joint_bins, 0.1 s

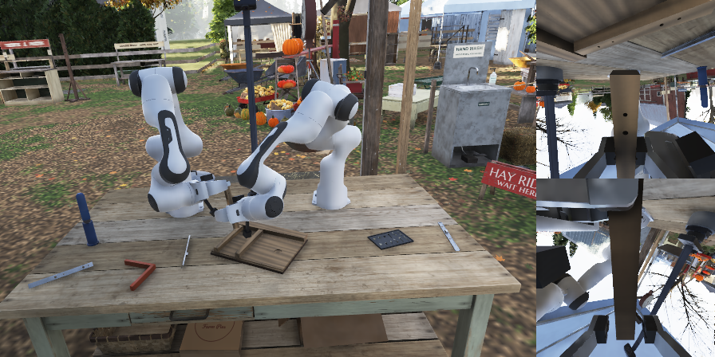R joints -2 8 11 141 64 99 5, 361 -112 257, -59 80 -6, -73 -57 -38, 35. L joints 2 36 36 114 47 69 -141, 397 -82 164, -73 -57 -38, 59 -80 7, 18. Camera 1645 69 798, -93 -1 -38, 1 100 -5

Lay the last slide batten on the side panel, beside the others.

126 130 126 125 124 131 128 111 128 128 128 128 128 128 128 0
